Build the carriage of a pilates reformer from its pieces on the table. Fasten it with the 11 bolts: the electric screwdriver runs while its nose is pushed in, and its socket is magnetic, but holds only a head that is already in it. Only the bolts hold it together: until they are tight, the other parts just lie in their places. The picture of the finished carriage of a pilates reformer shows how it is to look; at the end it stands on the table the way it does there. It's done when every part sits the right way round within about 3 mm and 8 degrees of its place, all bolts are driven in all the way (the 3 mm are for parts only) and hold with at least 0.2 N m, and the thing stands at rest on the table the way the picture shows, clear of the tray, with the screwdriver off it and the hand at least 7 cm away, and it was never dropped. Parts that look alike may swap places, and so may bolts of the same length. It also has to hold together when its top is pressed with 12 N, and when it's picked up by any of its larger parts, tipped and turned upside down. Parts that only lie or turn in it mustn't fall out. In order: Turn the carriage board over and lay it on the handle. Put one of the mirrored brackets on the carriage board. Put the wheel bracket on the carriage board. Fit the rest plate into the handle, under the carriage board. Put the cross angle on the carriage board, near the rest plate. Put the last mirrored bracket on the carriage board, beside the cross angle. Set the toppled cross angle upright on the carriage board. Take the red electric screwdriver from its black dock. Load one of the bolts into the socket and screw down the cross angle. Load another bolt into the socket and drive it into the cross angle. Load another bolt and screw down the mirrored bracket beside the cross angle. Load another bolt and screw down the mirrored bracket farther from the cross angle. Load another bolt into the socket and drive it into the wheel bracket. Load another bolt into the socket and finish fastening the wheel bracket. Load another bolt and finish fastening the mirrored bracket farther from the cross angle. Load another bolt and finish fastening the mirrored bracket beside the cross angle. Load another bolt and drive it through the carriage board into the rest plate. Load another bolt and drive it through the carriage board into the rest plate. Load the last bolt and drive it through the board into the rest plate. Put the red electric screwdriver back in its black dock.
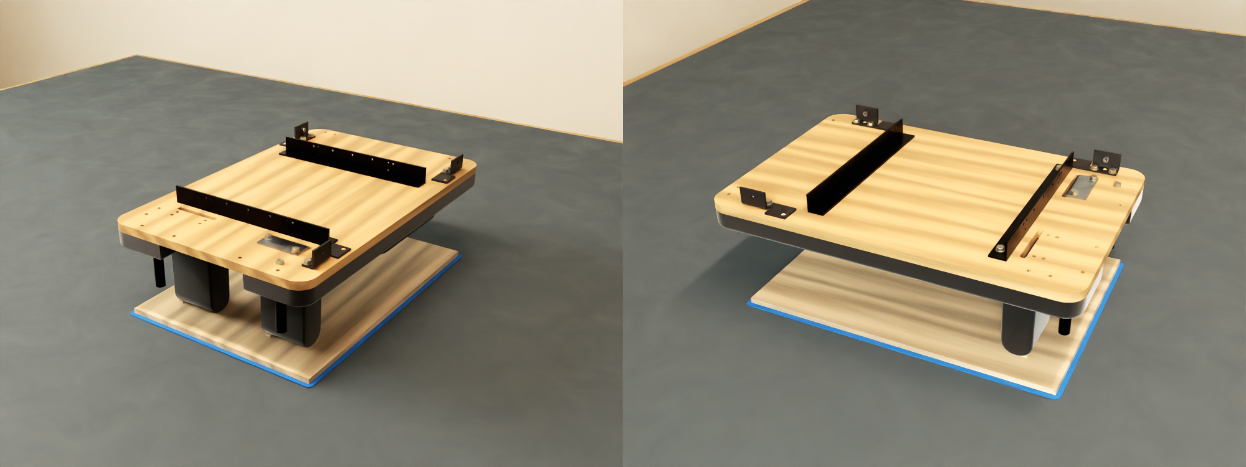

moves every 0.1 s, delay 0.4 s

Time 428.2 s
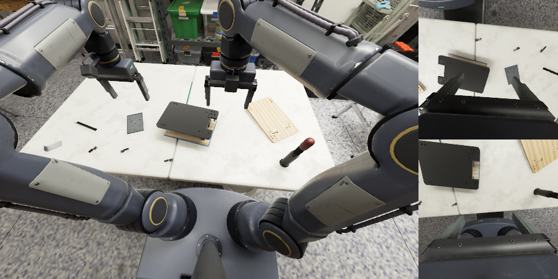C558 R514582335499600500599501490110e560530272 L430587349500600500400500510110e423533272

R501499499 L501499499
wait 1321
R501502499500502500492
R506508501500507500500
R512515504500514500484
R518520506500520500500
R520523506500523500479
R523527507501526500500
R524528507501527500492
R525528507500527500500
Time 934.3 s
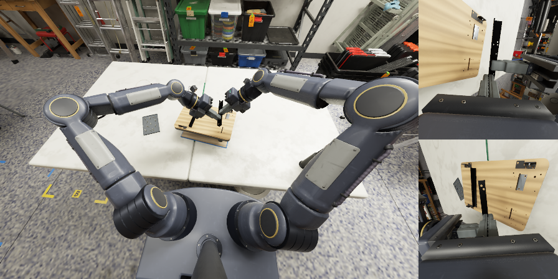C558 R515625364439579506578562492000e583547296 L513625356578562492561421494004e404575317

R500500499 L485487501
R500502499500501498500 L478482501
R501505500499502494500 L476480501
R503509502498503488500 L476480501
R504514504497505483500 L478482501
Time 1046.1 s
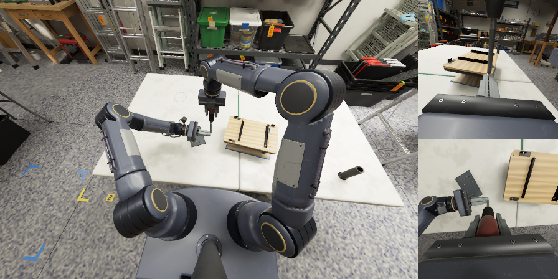C558 R501628362499600498599501489035e546546303 L502667363599511490490500400002e412598333

hold
hold
L501499499
hold
hold
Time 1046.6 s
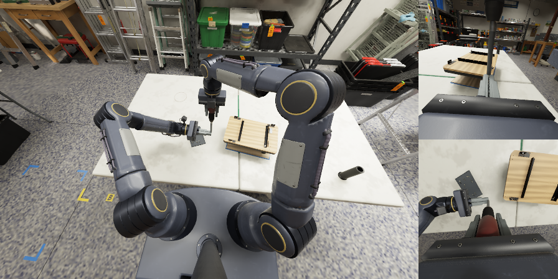C558 R502627363499600498599500489035e546546303 L502666363599511490490500401001e412597333

hold
hold
hold
hold
hold
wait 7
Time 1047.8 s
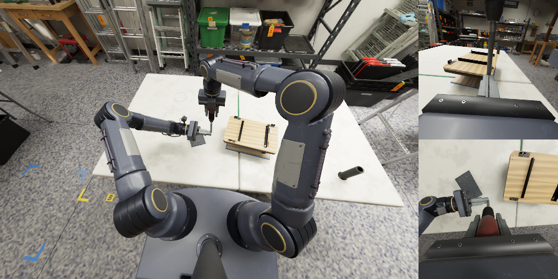C558 R501627363500600498599500489035e546546303 L502666363599511490490500401001e412597333

L500499499500500499515
hold
hold
L501498499
hold
hold
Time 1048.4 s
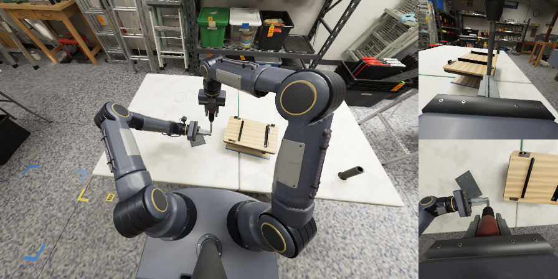C558 R501627363499600498599500489035e546546303 L502666363599510490490500401001e412598333

hold
hold
R502498499 L498500499500500501500
R504498500 L492500500499500501500
R510499501 L486501501497500503500
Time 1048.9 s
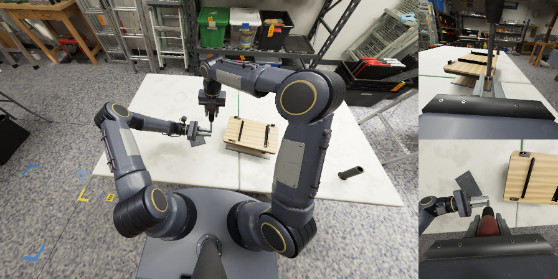C558 R501628362499600498599500489035e546546303 L502665363599510490490500401016e412598333

R520499503 L484504502492501507500
R532499504 L485507502486502512500
R542501505 L488510503480501517500
R547501507 L489512504477501521500
R549499508 L489512505476500524500
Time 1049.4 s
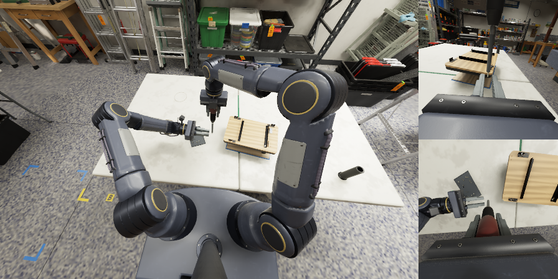C558 R504628363499600498599501489035e547546303 L498666363599513490490496401016e411597332

R548497508 L489513505477498525500
R548497508 L488514505479495526500
R549498509 L487515505480493528500
R548497509 L487514506483491528500
R549497509 L487514508485490529500
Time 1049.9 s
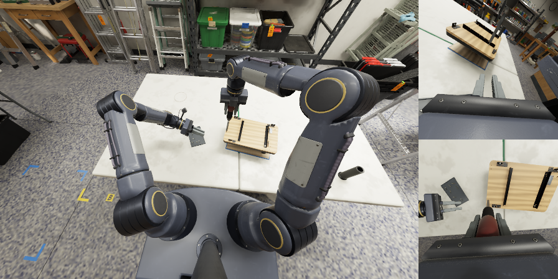C558 R527629367499600498599501489035e558545301 L491672366589540478497457410016e421587334

R549497509 L487514508487488530500
R548499508 L487513508491486529500
R549499509 L485513508494483529500
R547499509 L485513508497482528503
R545498509 L485513509501481527500
